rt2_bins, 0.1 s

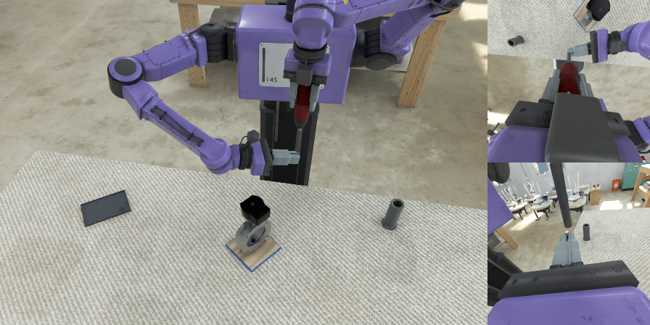R 384 20 262, -26 95 -18, 96 26 0, 3. L 388 29 450, 0 -1 -100, -17 -98 1, 35. Camera 1136 -5 1008, -69 -10 -72, -12 99 -3

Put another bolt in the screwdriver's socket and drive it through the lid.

0 128 128 128 128 128 128 254 127 129 126 128 128 128 255
